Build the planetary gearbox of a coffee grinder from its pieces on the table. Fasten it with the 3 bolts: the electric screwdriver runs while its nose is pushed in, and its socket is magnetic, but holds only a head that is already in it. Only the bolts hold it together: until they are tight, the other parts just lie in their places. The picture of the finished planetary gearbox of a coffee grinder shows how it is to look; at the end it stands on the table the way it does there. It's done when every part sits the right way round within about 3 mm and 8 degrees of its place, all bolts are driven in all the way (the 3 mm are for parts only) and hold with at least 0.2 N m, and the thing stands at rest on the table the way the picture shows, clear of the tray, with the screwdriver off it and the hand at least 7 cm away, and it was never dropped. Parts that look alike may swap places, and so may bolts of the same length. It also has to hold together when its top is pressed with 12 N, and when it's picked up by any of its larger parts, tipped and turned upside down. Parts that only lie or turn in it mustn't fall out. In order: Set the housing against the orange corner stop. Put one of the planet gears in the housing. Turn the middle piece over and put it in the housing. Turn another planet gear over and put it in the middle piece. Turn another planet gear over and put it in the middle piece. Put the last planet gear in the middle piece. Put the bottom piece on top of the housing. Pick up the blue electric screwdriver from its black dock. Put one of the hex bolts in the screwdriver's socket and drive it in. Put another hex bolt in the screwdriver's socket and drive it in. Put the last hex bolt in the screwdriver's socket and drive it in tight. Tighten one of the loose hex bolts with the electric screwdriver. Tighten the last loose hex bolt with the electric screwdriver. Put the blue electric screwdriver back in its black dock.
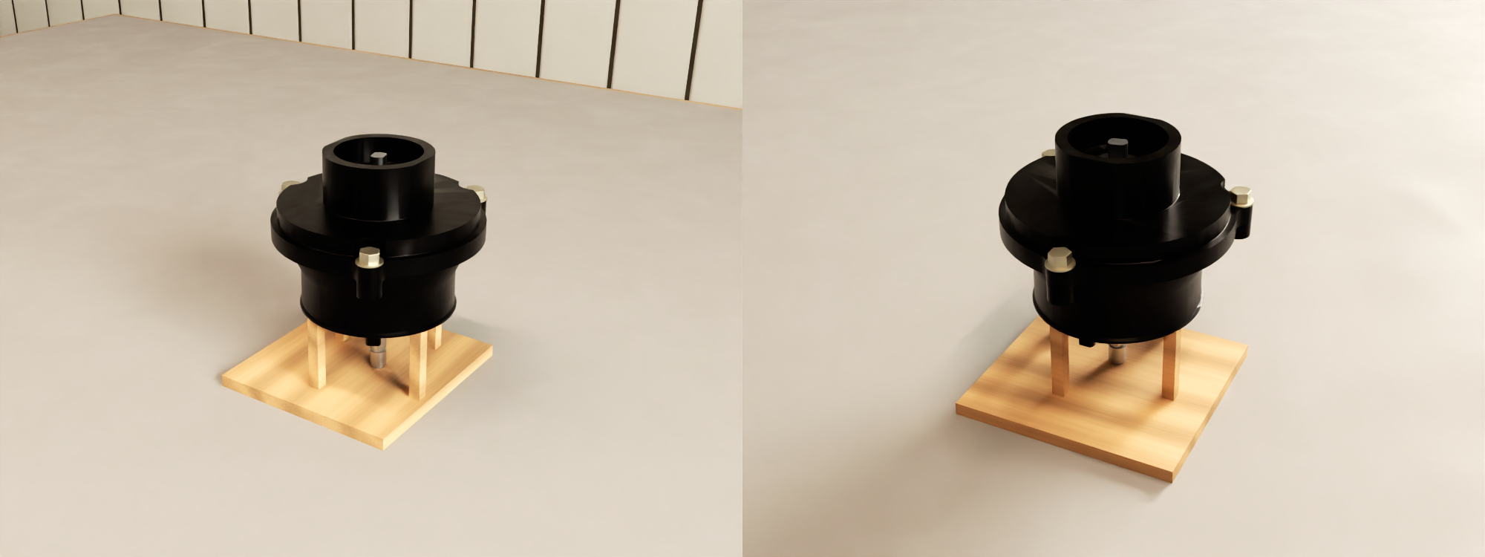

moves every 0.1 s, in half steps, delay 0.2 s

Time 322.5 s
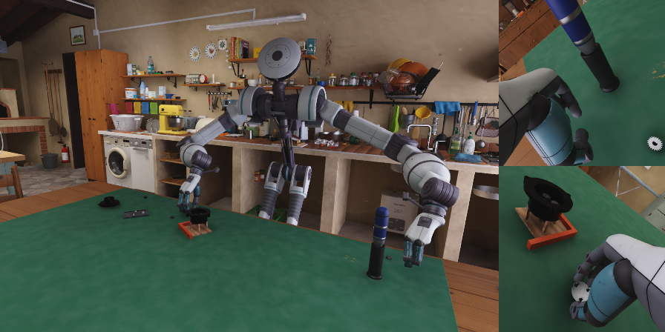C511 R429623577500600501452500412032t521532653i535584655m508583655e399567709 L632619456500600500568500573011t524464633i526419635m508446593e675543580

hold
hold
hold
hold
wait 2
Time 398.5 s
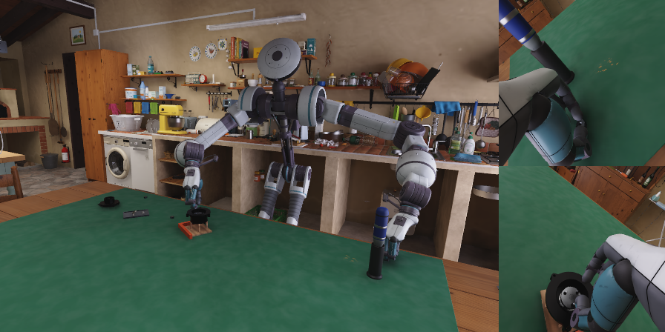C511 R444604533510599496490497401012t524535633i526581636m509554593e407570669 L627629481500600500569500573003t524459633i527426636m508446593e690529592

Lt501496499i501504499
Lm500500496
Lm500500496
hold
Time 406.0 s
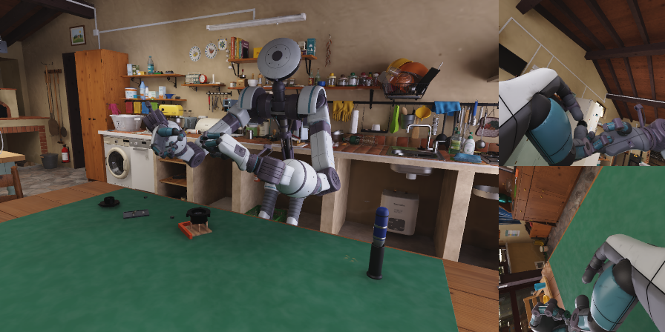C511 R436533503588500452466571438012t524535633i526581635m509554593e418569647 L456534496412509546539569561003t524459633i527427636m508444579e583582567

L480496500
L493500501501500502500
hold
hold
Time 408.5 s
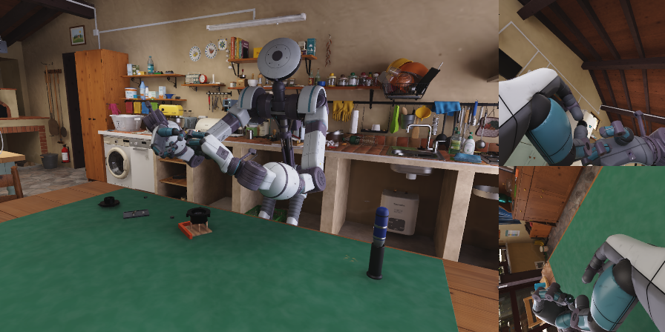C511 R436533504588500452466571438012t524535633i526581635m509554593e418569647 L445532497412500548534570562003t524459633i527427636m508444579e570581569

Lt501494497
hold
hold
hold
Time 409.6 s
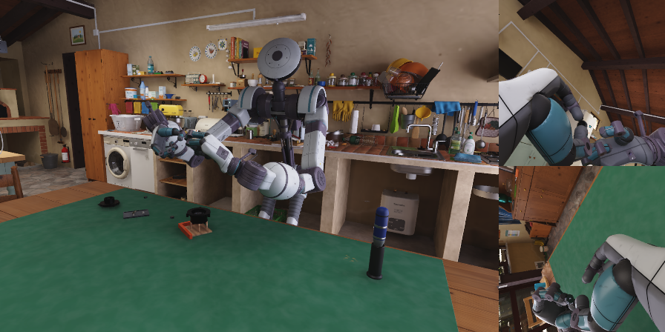C511 R436533503588500452466571438012t524535633i526581635m509554593e418569647 L445532497412500548534570562003t524459634i527427636m508444579e570581569

R529498482
R529500482
R526498485
R520500490
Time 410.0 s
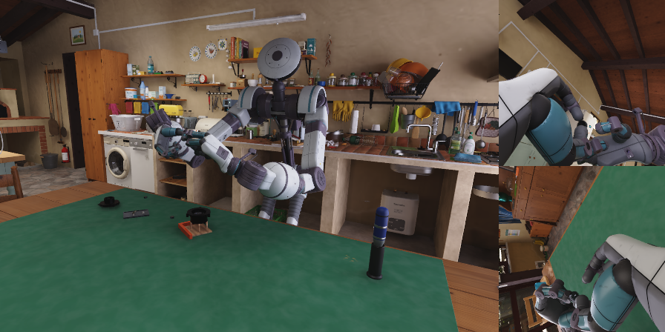C511 R441533501588500452466571438012t524535633i526581635m509554593e420569645 L445532497412500548534570562003t524459634i527427636m508444579e570581569

R512500493
R506500495
hold
R502500499
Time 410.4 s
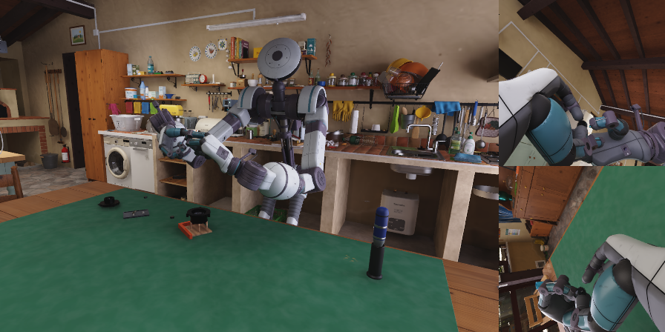C511 R446533498588500452466571438012t524535633i526581635m509554593e422569642 L445532497412500548534570562003t524459634i527427636m508444579e570581569

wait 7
Rt500501500i500499500
R501500502t500504500i500495500
R501498502
Rt500504500i500495500
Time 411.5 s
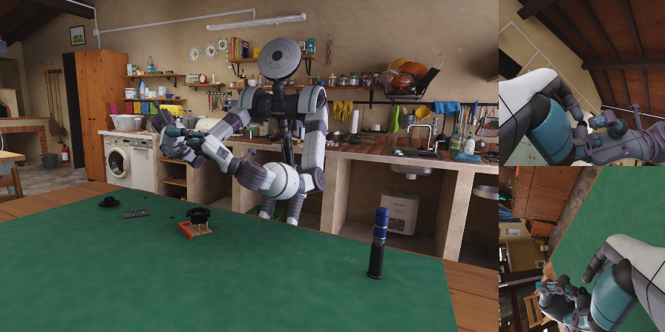C511 R446533498588500452466571438011t524535633i526580635m509554593e422569642 L445532497412500548534570562003t524459634i527427636m508444579e570581569

Ri500495500
Ri500495500
Rt500498500i500495500
Rt500500499i500500499
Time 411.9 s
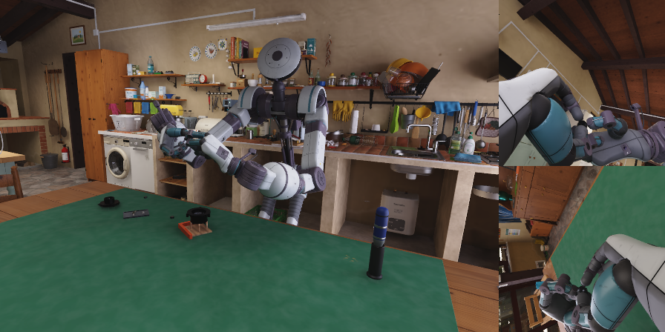C511 R446533498588500452466571438004t524540633i527574635m509554593e422569642 L445532497412500548534570562003t524459634i527427636m508444579e570581569

Rt501502498i501499498m500500498
Rt501503498i501498498m500499496
Rt500504499
Ri500496499m500500496
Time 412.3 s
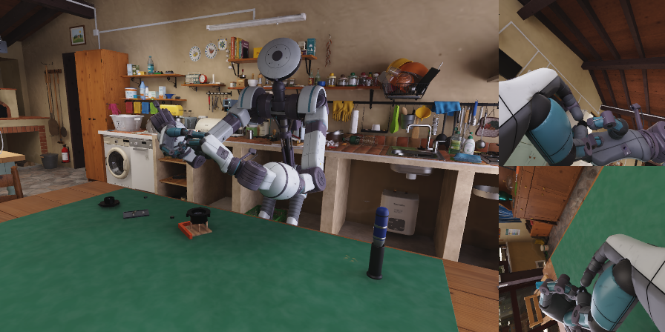C511 R446533498588500452466571438004t524540632i527573634m509555592e422569642 L445532497412500548534570562003t525459634i527427636m508444579e570581569

Rt500504499m500500496
Rt501505499i501495499m500500496
Ri501494498m500500496
Rt501506498m500500496
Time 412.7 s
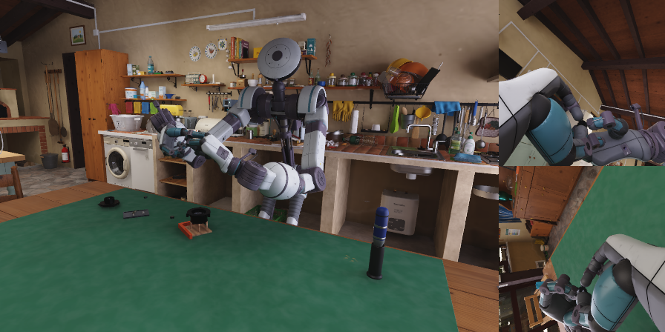C511 R446533498588500452466571438003t524540633i527572635m509554587e422569642 L445532497412500548534570562003t525459634i527427636m508444579e570581569

Rm500500496
Rm500500496
Rm500501497
Rm500501498
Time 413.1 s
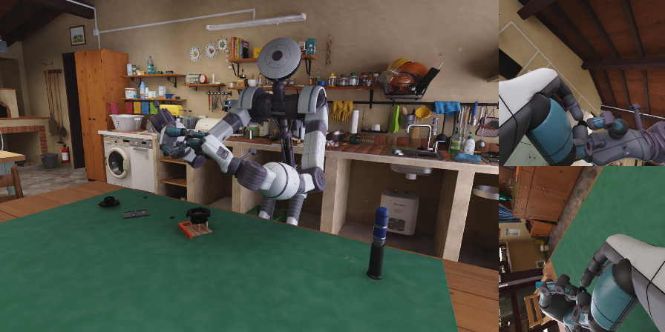C511 R446533498588500452466571438003t524540633i527572635m509554582e422569642 L445532497412500548534570562003t525459634i527427636m508444579e570581569

Rm500502498
Rm500501499
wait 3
Ri501494497
Lt500496498i500504498
Lt500499500i500501500
Lt500501500i500499500
hold
Lt500502500i500498500
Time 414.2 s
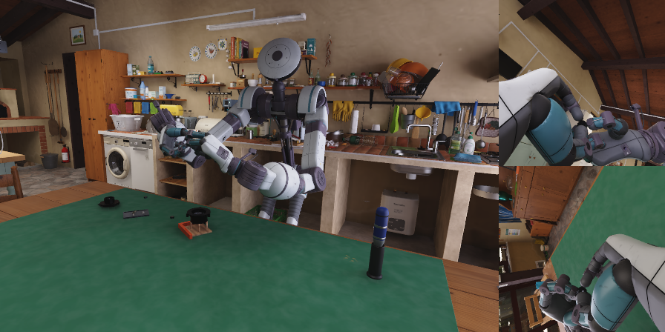C511 R446533498588500452466571438004t524540633i527572635m509556579e422569642 L445532497412500548534570562003t525459634i527427636m508444579e570581569

Lt500502500i500498500
Lt500505500i499495500
Lt500506500i499493500m500501506
Lt500504500m500502509
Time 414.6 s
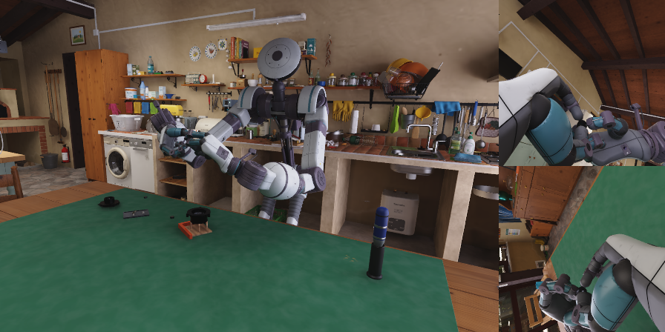C511 R446533498588500452466571438004t524540633i527572635m509556579e422569642 L445532497412500548534570562005t525461634i527426636m508444579e570581569

Lt500501500m500502509
Lt500499500m500500507
Lm500500505
L504500499
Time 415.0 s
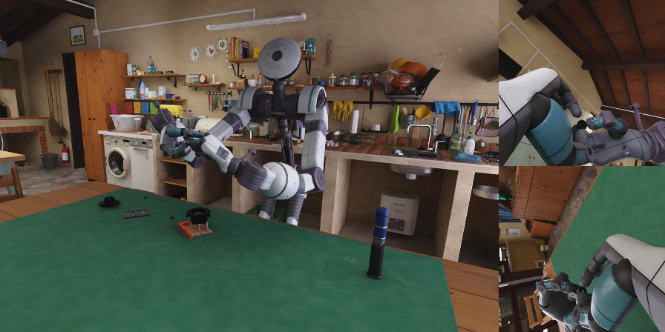C511 R446533498588500452466571438004t524540633i527572635m509556579e422569642 L445532497412500548534570562012t525465634i526419636m508446587e570581569

L509500495m500500502
L520500490i500501499
L532500483
L544500476m500500501
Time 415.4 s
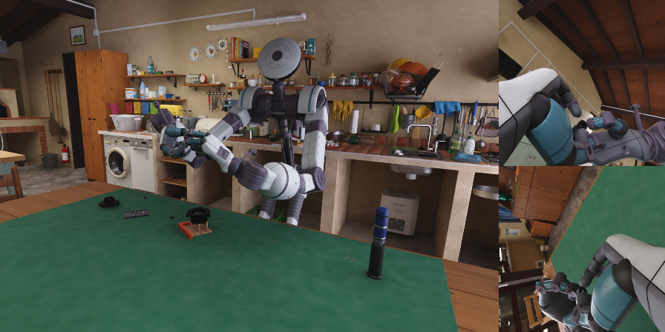C511 R446533498588500452466571438004t524540633i527572635m509556579e422569642 L446532497412500548534570562012t524465633i526419636m508446592e571582569

L554500471e533494487
L550502474
L529502485
L508500497
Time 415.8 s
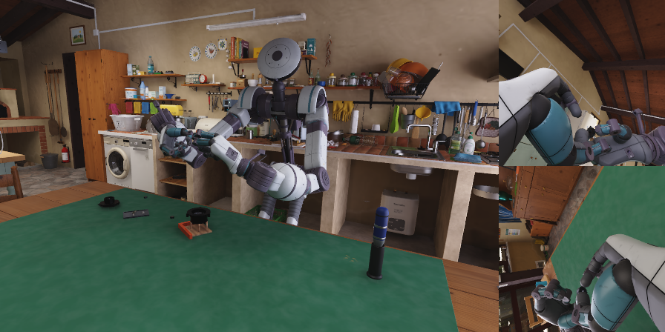C511 R446533498588500452466571438004t524540633i527572635m509556579e422569642 L453532493412500548534570562011t524465633i526419635m508446593e576581567

hold
hold
hold
hold
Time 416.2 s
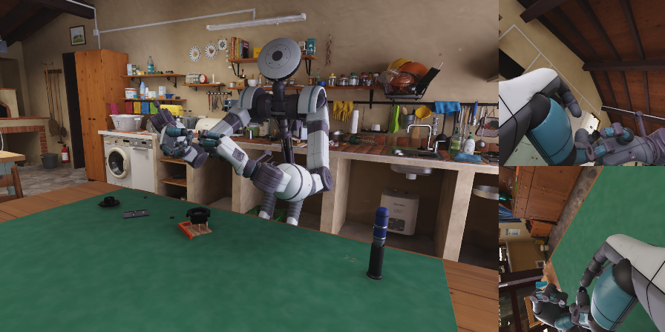C511 R446533498588500452466571438004t524540633i527572635m509556579e422569642 L458532490412500548534570562011t524465633i526419635m508446593e578581566

hold
hold
hold
hold
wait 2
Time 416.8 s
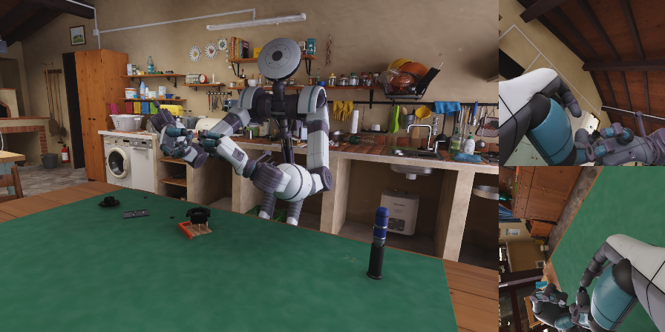C511 R446533498588500452466571438004t524540633i527572635m509556579e422569642 L458532490412500548534570562011t524465633i526419635m508446593e578581566

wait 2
R500502503501498502500 L503500498
R497510510501496504500t500506498 L514500495498500497500
R495520519501496512500 L531502488495502494500
R490534533502492519500 L557504481491504489500
R486544547502490526500 L576504477489504486500
R484556558503488533500 L583506473487504483500e571468470
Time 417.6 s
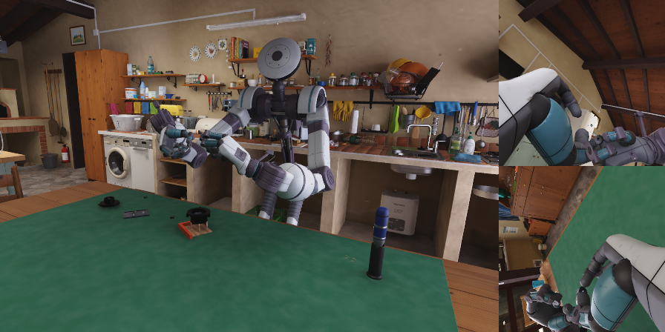C511 R446535500588504454464570438004t524540633i527572635m509556579e420569644 L461533489413503548536571561011t524465633i526419635m508446593e580580565

R483562563503486536500 L584508475485504481500
R483564563503484536500 L581512477483506478500
R483564563505484536500e465492555 L574518481482506473500
R484562561505486536500 L565518483482504471500
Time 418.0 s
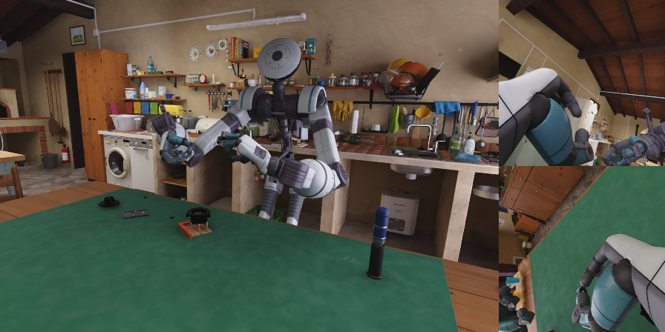C511 R443547512589525461454562436004t524540633i527572635m509556579e414569654 L478534483415517550546571553011t524465633i526419635m508446593e594574560

R485562562505486536500 L559520487483504468500
R489566564505484536500 L553524490481502466500e558452477
R488562563503484536500 L547522489481500466500
R489562561504486535500 L543524490483500465500
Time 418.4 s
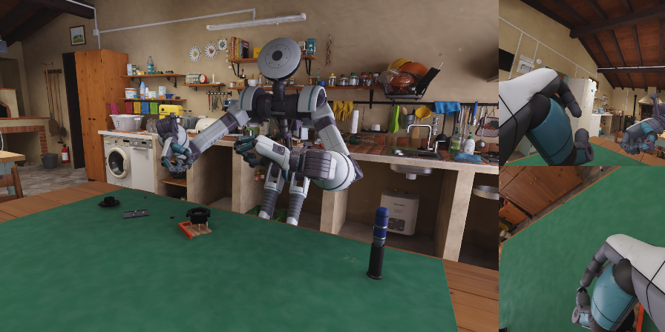C511 R439562526582549471446551433004t523540634i527572635m509556579e407568666 L493540480422540549561566543011t524465633i526419635m508446593e607565555

R488564563504486535500 L539526492484498467500
R487562561504486535500 L535520490485496468500
R488566563505486536500 L533520490487494467500
R491564563505484536500 L530518490486492465500
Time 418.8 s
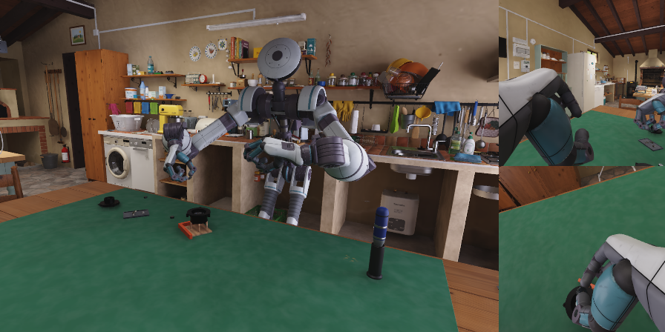C511 R436576539569570480441537428004t523540634i527572635m509556579e403568678 L503546477435564541576555535011t524465633i526419635m508446593e618556551

R491566563505484536500i501494497 L530520490484492467500e542456492
R489566561503486536500e483488553 L528518491484490467500
R491568560504486535500 L528512491486488465500
R490568559504486535500 L525510493487486467500
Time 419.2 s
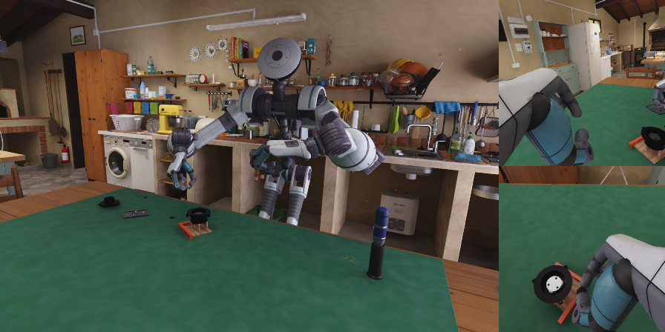C511 R433591553549587490441524423004t523540634i527572635m509556579e399566690 L510552475451581531586539535011t524465633i526419635m508446593e626548550

R493572556504486535500 L524508492487484467500
R493576553504486535500 L522506493487482467500
R494576551504488535500 L522500493487482470500
R494572545503488530500 L521496494486482473500
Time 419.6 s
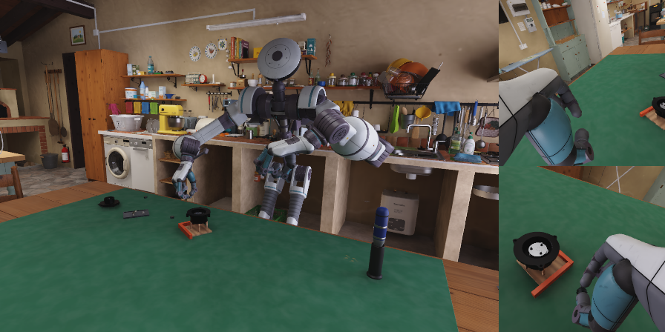C511 R430606566526597496445511417004t523540634i527572635m509556579e398565701 L516555472470594519589521541011t524465633i526419635m508446593e632540548

R497564535502490526500e504504525 L519494495488482474500
R497552522502494516500 L518492497489482476500
R499540511502498509500 L518492497490484480500
R499528506501498504500 L510494497492488486500
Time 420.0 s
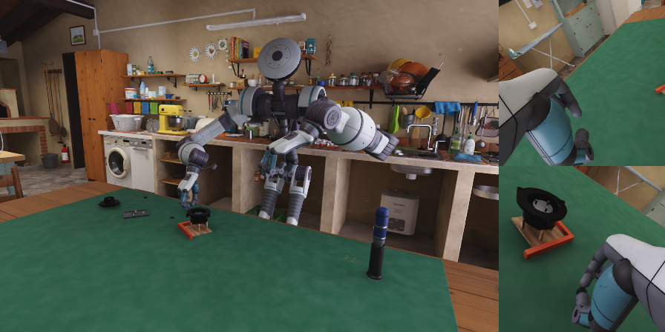C511 R428622576504600500451501413004t523540634i527572635m509556579e399566708 L522555471488599507586507551011t524465633i526419635m508446593e636534547

R500514503 L507498499495492491500
L503498500498496494500
hold
R499500498t501506498
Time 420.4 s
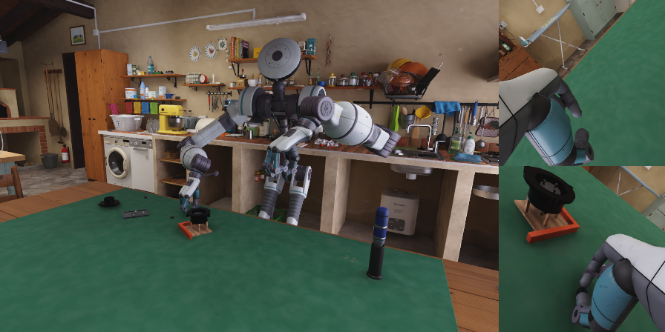C511 R427628578499600500452500412004t523540634i527572635m509556579e400568710 L525554470498600501581501559011t524465633i526419635m508446593e636531547

hold
hold
Rt501506497
hold
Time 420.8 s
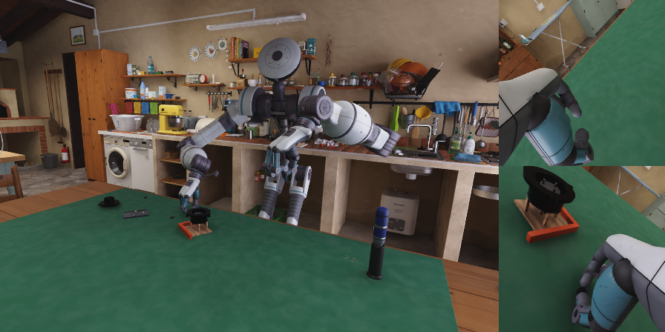C511 R427628578499600500452500412004t524540634i527572635m509556579e400568710 L525554470500600500580500560011t524465633i526419635m508446593e636530547

hold
hold
hold
R500502500
R500504500
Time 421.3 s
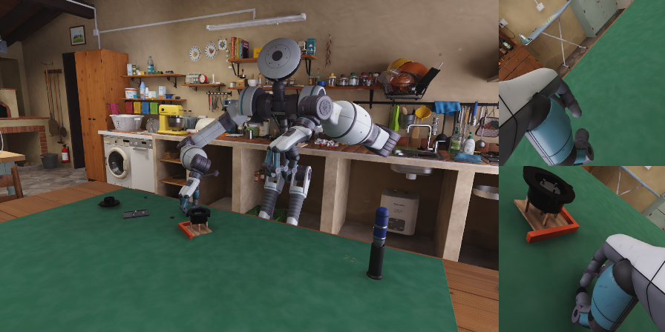C511 R427628578499600500452500412004t524540634i527572635m509556579e400568710 L525554470500600500580500560011t524465633i526419635m508446593e636530547

hold
R500502500
R500504500
hold
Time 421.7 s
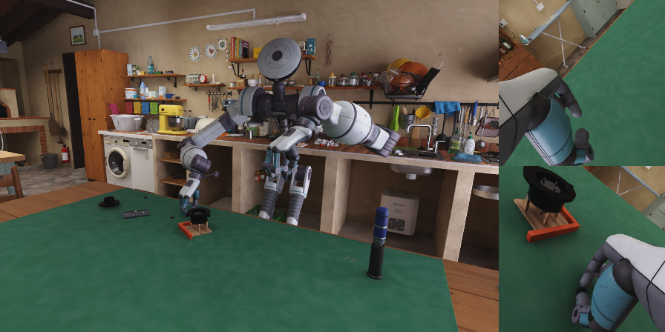C511 R427628578499600500452500412004t524540634i527572635m509556579e400568710 L525554470500600500580500560011t524465633i526419635m508446593e636530547

R500500500
hold
hold
hold
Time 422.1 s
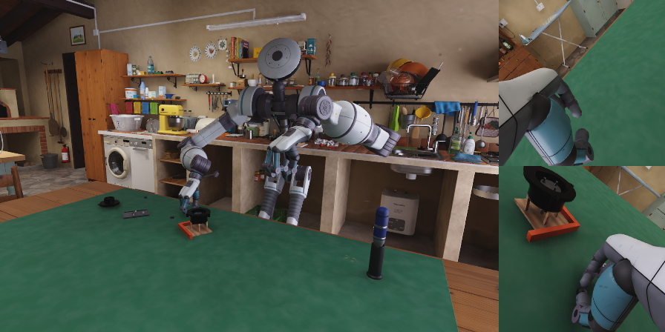C511 R427629578499600500452500412004t524540634i527572635m509556579e400568710 L525554470500600500580500560011t524465633i526419635m508446593e636530547

hold
hold
hold
hold
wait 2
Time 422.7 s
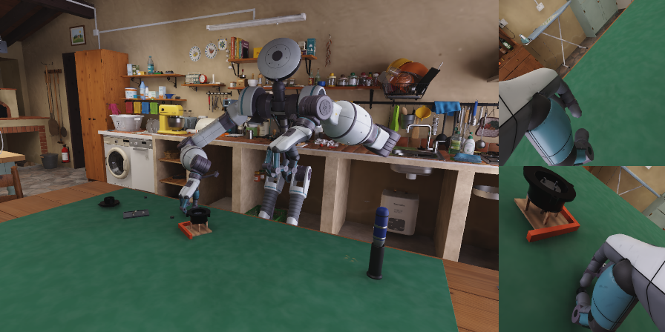C511 R427629578499600500452500412004t524540634i527572635m509556579e400568710 L525554470500600500580500560011t524465633i526419635m508446593e636530547

hold
Rt501505498i501495498
Rt500502499i500498499
Rt500499500i500501500
hold
Rt500498500
Rt500497500i499505500m500499503
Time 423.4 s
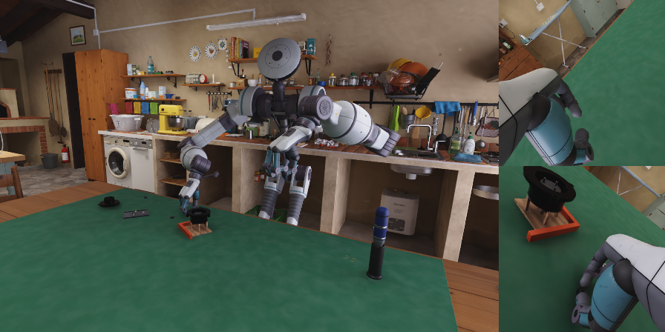C511 R427629578499600500452500412004t524540634i527572635m509556579e400568710 L525554470500600500580500560011t524465633i526419635m508446593e636530547

Rt500495500i499508500m500498508
Rm500498509
Rt500499500m500499509
Rm500500506
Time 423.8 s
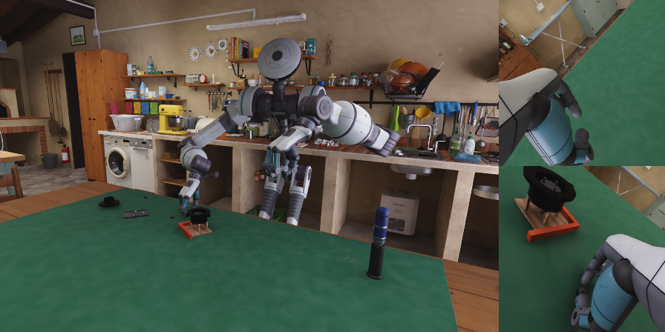C511 R427629578499600500452500412010t524536633i526578635m509554584e400568710 L525554470500600500580500560011t524465633i526419635m508446593e636530547

Rm500501504
Rm500501503
hold
R500492500
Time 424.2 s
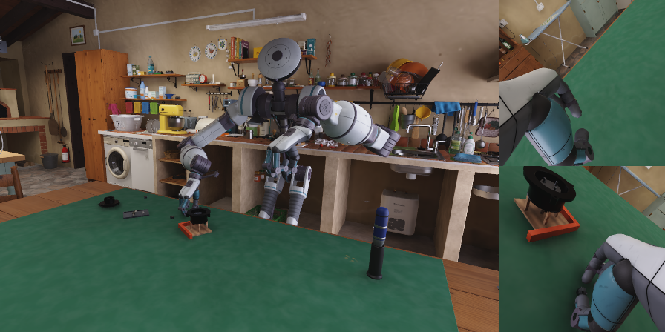C511 R427629578499600500452500412011t524536634i526580635m509554591e400568710 L525554470500600500580500560011t524465633i526419635m508446593e636530547

R500484500
R500470500
R500460500
R500468500
hold
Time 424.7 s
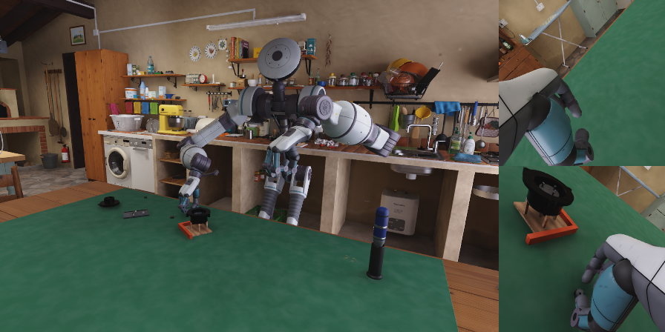C511 R427625578499600500452500412011t524536633i526580635m509554593e399567710 L525554470500600500580500560011t524465633i526419635m508446593e636530547

hold
hold
hold
hold
hold
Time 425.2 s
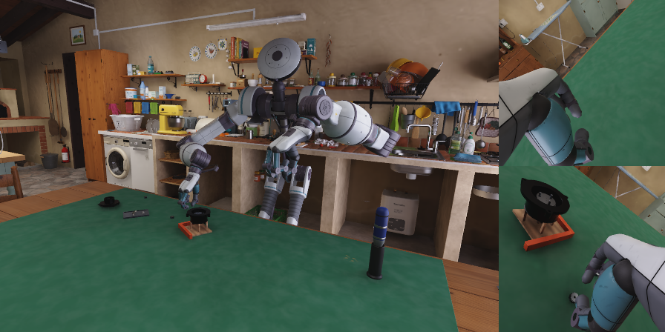C511 R427621578499600500452500412011t524536633i526580635m509555593e398566709 L525554470500600500580500560011t524465633i526419635m508446593e636530547

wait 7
R500498500
R495494496
R485488494500496500500
R469484489500490500500
R452482484500484500500
R438486479500480500500
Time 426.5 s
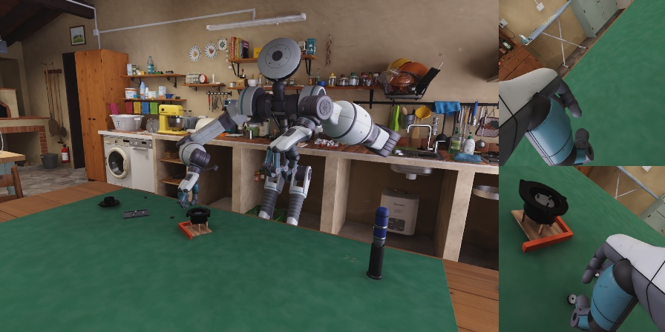C511 R427621577499600500453500412011t524536633i526580635m509555593e398565709 L525554470500600500580500560011t524465633i526419635m508446593e636530547

R432494477499478498500
R433500476499478498500
R437504478499480498500
R454506483499486498500
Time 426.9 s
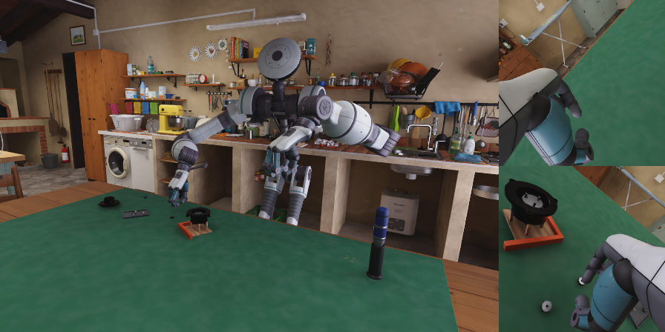C511 R414618573499600500466500406011t524536633i526580635m509555593e394559709 L525554470500600500580500560011t524465633i526419635m508446593e636530547

R473508491e494488495
R489506496
hold
R500500500
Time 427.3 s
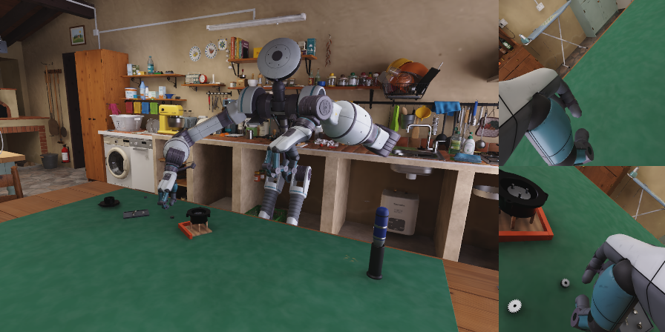C511 R404619569500600500476500403011t524536633i526580635m509555593e392555708 L525554470500600500580500560011t524465633i526419635m508446593e636530547

hold
hold
R500500500500498500500
hold
hold
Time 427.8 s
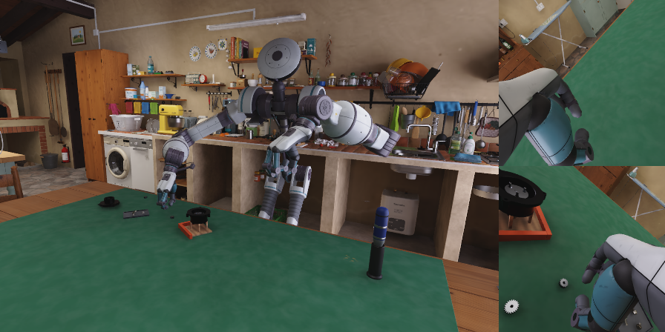C511 R404619569500600500476500403011t524536633i526580635m509555593e392555708 L525554470500600500580500560011t524465633i526419635m508446593e636530547

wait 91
R507502502
R515502506
R533506513
R553508520
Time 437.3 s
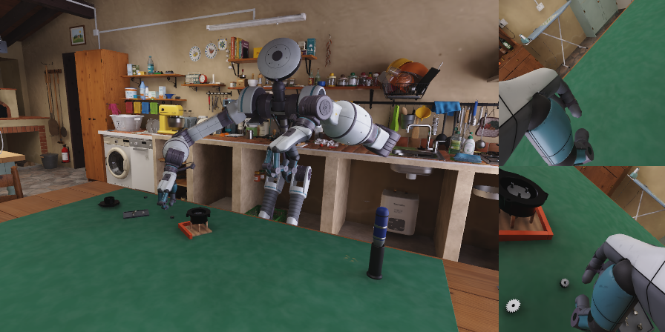C511 R405619569500600500477500403011t524536633i526580635m509555593e392555708 L525554470500600500580500560011t524465633i526419635m508446593e636530547

R572512528
R582514530
R575518528
R556522520
